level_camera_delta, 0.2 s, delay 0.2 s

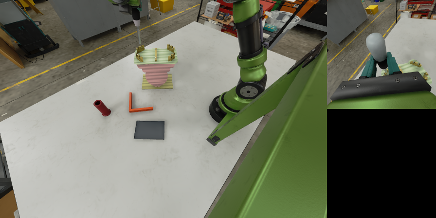R -114 157 568, 8 50 86, 99 5 -12, 32. Camera 1291, 0 86 51, 100 0 0

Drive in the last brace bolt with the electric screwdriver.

R488486455498452495490
